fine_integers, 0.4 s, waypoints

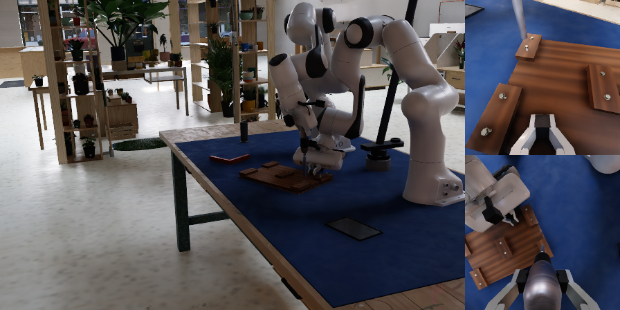R 400 116 224, -36 0 -93, -1 100 0, 34. L 314 14 30, 65 49 -58, 60 -80 0, 0. Camera 1180 1678 610, -30 -92 -26, -95 32 -3
39958,11627,22367,120,-27717,17,3402,31380,1373,2995,-24290,-8173,-12512,0

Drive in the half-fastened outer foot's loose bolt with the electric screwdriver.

39964,11581,20778,119,-27636,28,0,31345,1505,2604,-24324,-8146,-12417,21
